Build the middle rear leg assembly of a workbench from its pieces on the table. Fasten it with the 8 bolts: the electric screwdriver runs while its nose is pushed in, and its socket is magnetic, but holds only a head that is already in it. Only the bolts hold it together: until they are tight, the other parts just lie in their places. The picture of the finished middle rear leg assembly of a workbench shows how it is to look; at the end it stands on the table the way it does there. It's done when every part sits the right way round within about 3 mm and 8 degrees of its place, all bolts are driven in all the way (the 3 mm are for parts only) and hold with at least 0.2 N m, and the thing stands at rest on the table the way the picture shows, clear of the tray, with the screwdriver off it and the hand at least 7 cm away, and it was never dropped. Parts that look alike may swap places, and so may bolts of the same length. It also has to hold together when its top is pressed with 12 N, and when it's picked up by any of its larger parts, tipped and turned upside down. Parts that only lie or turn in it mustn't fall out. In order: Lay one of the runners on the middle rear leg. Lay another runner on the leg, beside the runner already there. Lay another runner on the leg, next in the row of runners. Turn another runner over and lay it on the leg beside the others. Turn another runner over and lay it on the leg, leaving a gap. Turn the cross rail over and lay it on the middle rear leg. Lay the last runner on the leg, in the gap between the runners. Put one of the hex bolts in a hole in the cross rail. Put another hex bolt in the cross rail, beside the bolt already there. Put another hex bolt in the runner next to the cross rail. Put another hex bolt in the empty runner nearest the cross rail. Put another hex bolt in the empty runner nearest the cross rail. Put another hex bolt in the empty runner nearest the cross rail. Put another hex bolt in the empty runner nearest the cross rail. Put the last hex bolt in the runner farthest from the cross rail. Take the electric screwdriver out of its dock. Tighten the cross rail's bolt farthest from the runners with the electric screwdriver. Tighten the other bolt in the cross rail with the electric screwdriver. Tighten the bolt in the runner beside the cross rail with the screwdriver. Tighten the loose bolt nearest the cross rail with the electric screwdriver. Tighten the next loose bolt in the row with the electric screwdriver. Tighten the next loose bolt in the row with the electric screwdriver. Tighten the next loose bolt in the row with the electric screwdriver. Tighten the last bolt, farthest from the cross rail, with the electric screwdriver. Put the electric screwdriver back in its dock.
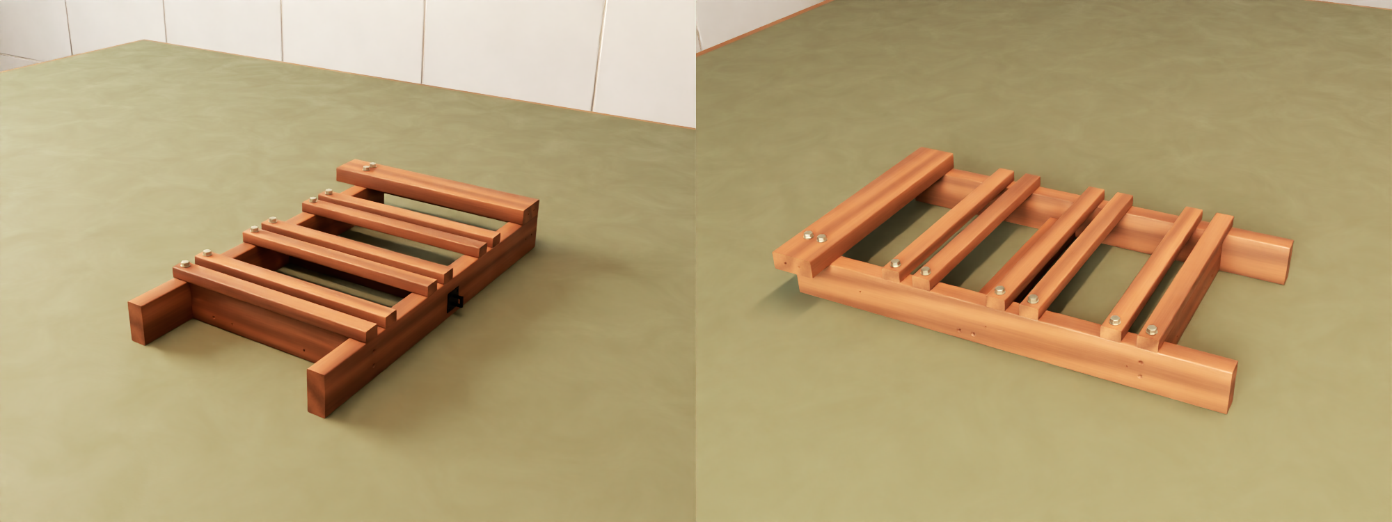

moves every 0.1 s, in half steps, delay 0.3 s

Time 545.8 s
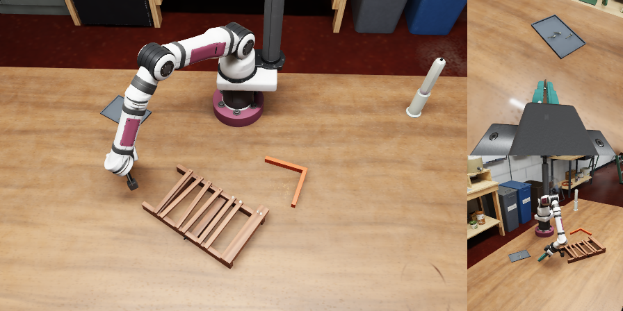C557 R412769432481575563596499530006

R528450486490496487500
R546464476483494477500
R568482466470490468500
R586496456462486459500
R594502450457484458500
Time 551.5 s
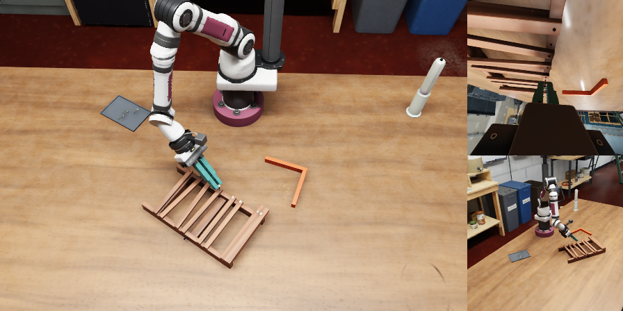C557 R487757392554574459559502581006

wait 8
R500502500
R500504500
R500504500
R500504500
R500504500
R500504500
hold
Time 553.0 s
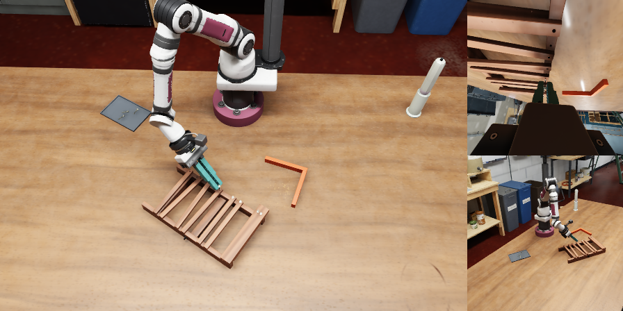C557 R487757392554574459559502581006

R500502500
R500502500
R500502500
R500502500
R500502500
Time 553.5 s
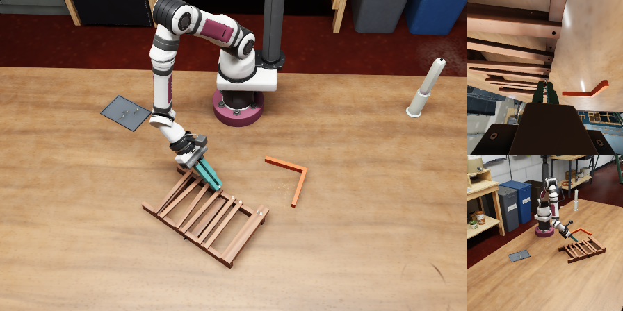C557 R487758392554574459559502581006

hold
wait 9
R500502500
hold
R499502501
R497504503
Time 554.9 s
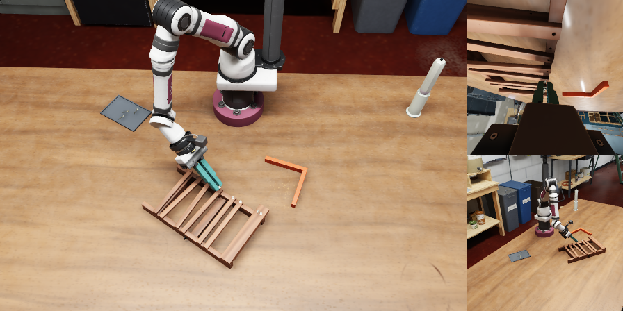C557 R487759392554574459559502581006

R496504504
R493504504
R494504503
R497506503
hold
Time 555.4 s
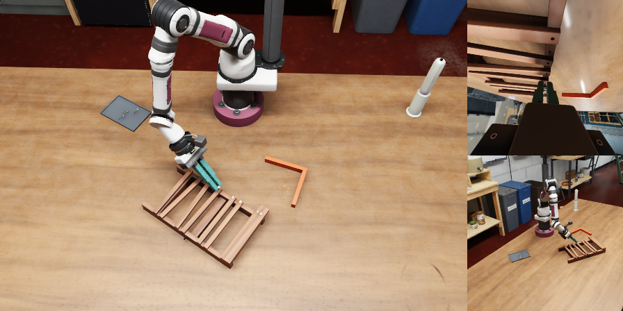C557 R486759393554574459559502581006

R500502500
hold
R500502500
hold
hold
hold
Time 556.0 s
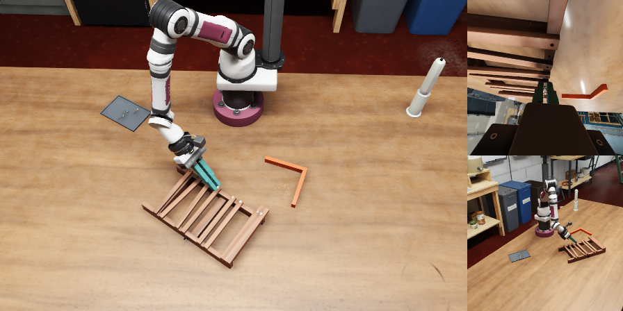C557 R485760393554574459559502581006

hold
hold
hold
hold
R500500500500500500506
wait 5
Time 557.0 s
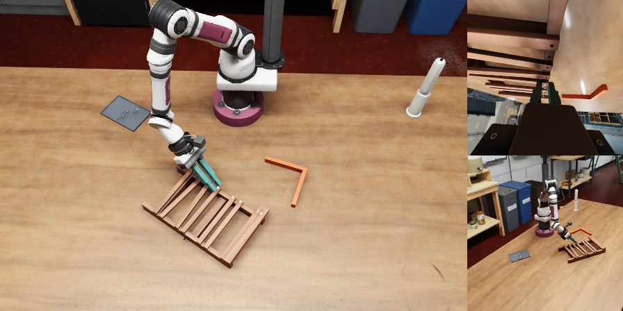C557 R485761393554574459559502581012

hold
hold
hold
hold
hold
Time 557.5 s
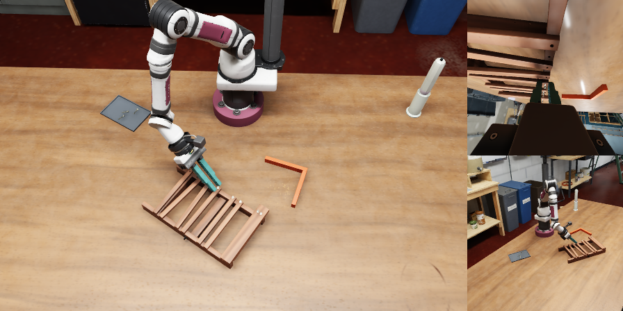C557 R485761393554574459559502581012

hold
hold
hold
hold
hold
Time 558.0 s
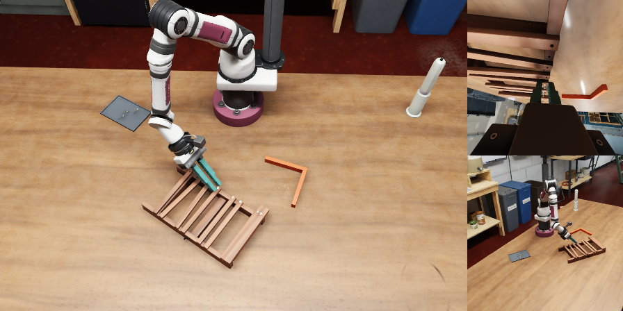C557 R485761393554574459559502581012

hold
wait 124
R500492500
R500484500
R492476506500498503500
R480472514500496506500
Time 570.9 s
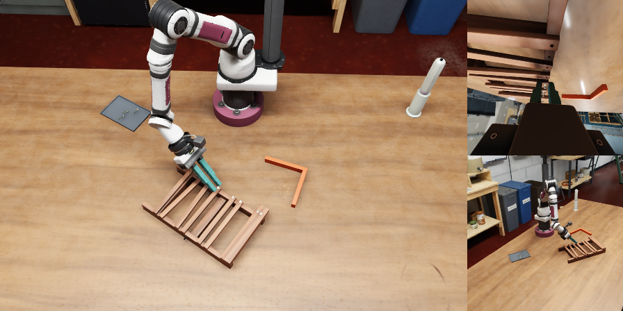C557 R485761393554574459559502581012

R465476527501492510500
R451482539502490516500
R438492549502488518500
R431500556503486520500
R428504559504484521500
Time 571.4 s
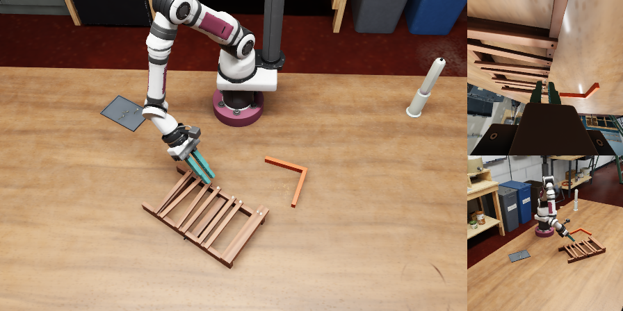C557 R480754398551577461556505583012

R428506559504484521500
R428506561506484520500
R428506564507484521500
R427506566507484521500
R428506564507482521500
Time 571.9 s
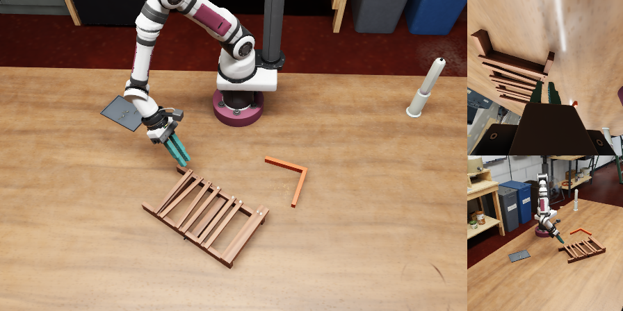C557 R463754411542585467544513589012

R430506566507482521500
R433504568509484520500
R435504571509484520500
R437504570509482520500
R435502571510482518500
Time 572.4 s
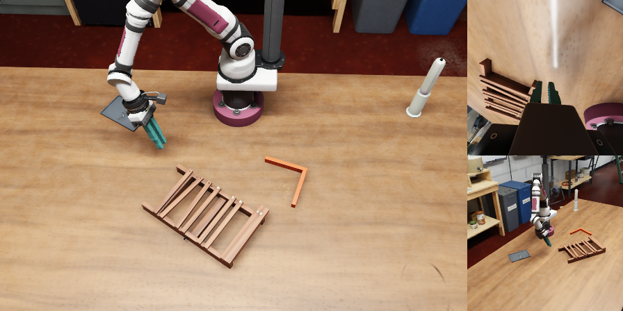C557 R443755430529593477527515595012

R437502573510482518500
R438502574510482518500
R443502575511482517500
R440502575511482517500
R440502575511482517500
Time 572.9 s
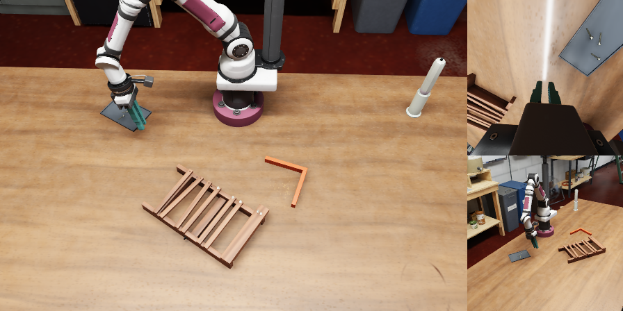C557 R427756449517598487509512599012

R447502571511484514500
R454502564510486513500
R466500548509488511500
R478500531507492507500
R489500514504496504500
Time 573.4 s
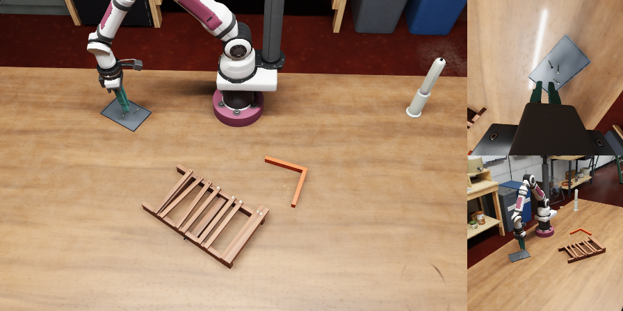C557 R412756468505600496493504600012

R496502504
R499500501
hold
R500500500
hold
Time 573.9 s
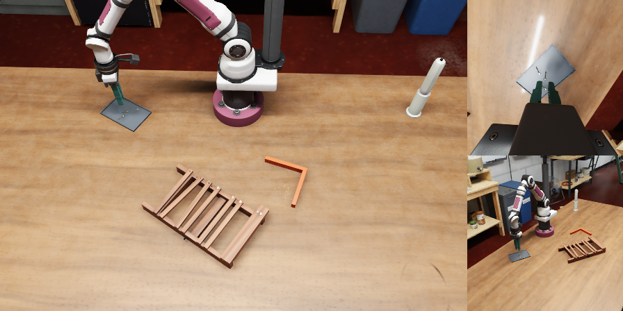C557 R408757474500600500488500599012

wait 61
R500504500
R503508500
R506518500
R508532500500502500500
R510540501
R511542503
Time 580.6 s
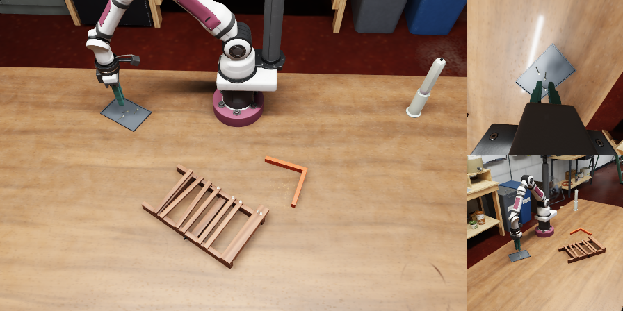C557 R408758474500600500488500599012

R510538501
R507530501
R504522501
R503514500500502500500
R501508499
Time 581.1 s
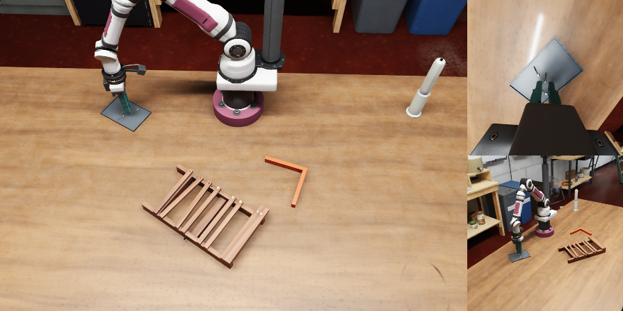C557 R411768474501600500489500599012

R499506499
hold
hold
hold
hold
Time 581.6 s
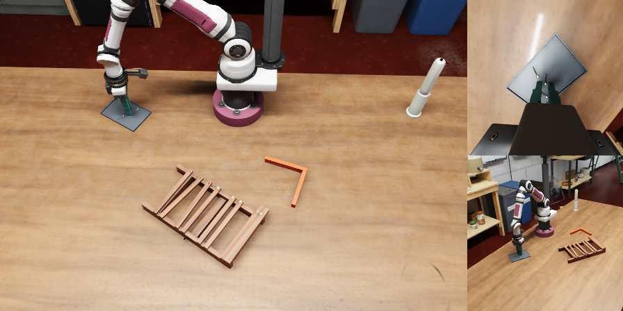C557 R411771474501600500490500599012

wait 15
R500500500500500500496
hold
R500500500500500500496
R500500500500500500497
hold
hold
hold
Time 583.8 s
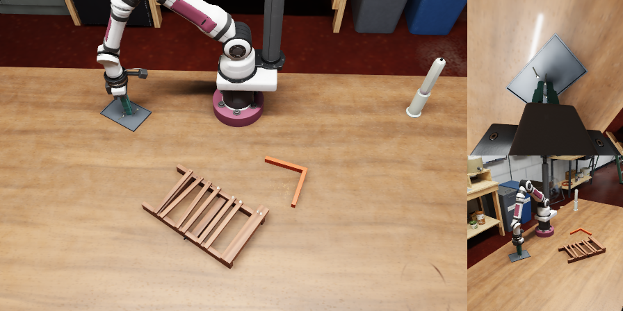C557 R411771474501600500490500599007

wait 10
R500494500
R499486499
R497474492500504500500
R494466483500512500500
R487466465500526500500
R483472444500538500500
R477482427500552500500
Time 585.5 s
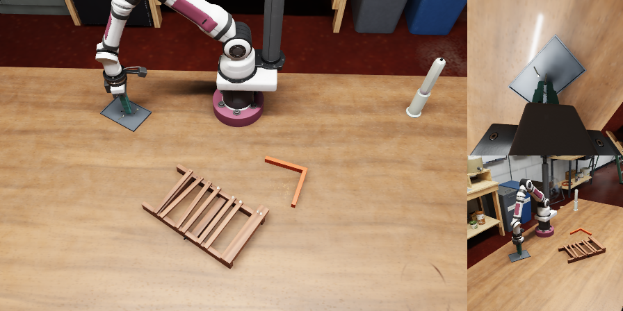C557 R411768473501600500491500600006

R471494415500560500500
R468498407499566499500
R468500407497566500500
R467502408499564501500
R465506410499562501500
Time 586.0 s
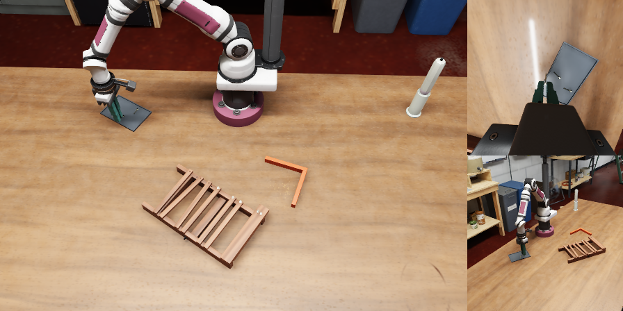C557 R405762457500600501529499596006

R471516424497552500500
R481528442496540501500
R490534465497526503500
R494536480499514501500
R499530493
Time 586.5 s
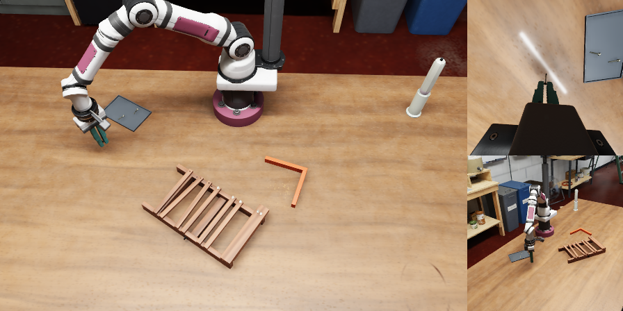C557 R396763434502600501576498565006

R499520499
R500512500
R500508500499500501500
hold
R501500501500500500507
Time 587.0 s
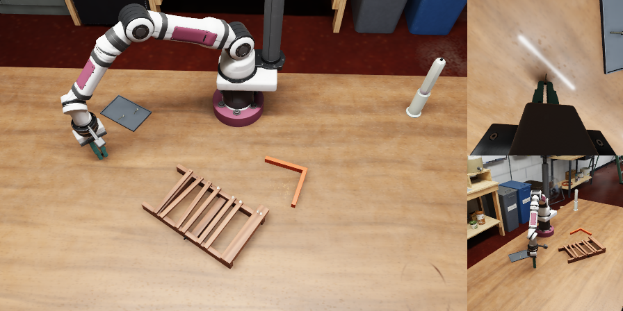C557 R395771429501600500584499555006

hold
R500500500
hold
hold
hold
hold
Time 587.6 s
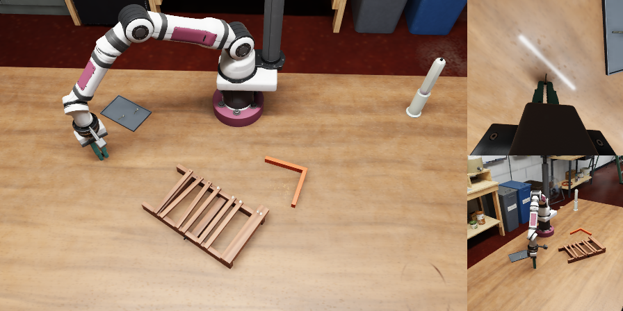C557 R395772429501600500584499555006

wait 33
R500500500501500501500
R500498500503500503500
R500496500509500506500
R499498501516500510500
R499500504524500515500
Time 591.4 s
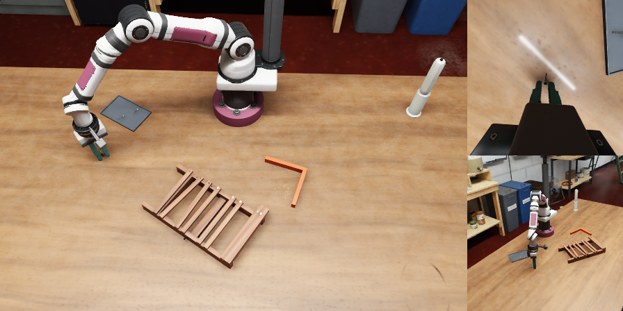C557 R395772429500600500584500555013

R497500506531500520500
R496498504536500524500
R496496504537500522500
R497496503537500522500
R499496504536500524500
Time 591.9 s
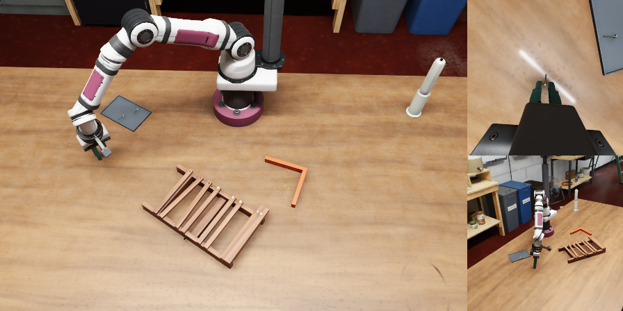C557 R394772430489598517584500555013

R497496506531498522500
R497498503527498518500
R497500500520500514500
R500502500513500510500
R500502500509500506500
